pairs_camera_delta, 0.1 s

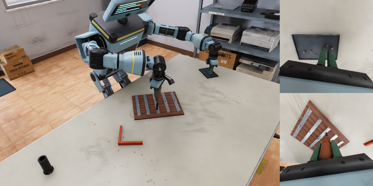R 104 2 1171, 3 72 69, -46 63 -63, 31. L 558 -165 1580, 5 81 59, 0 59 -81, 8. Base. Camera 851, -5 -81 -59

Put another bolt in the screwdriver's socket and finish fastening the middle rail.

R: position x=+0 y=-1 z=+3 rotation rx=+0.1 ry=+0.0 rz=+0.0 grip=-31 | L: position x=+0 y=+0 z=+0 grip=+1
